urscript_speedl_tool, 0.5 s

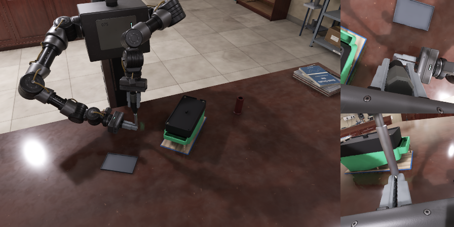R -173 850 915, 97 20 -16, -16 0 -99, 4. L -164 705 908, -5 97 -24, -99 -1 16, 29. Base. Camera 922, 0 64 77, 100 0 0

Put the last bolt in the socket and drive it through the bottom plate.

speedl(in_tool([0.000, -0.001, 0.001, 0.00, -0.01, 0.00]), a=5) # right
rq_move(214) # right
speedl(in_tool([0.002, 0.000, -0.006, 0.00, 0.00, 0.00]), a=5) # left
rq_move(255) # left
set_base([0.000, 0.000, 0.000])
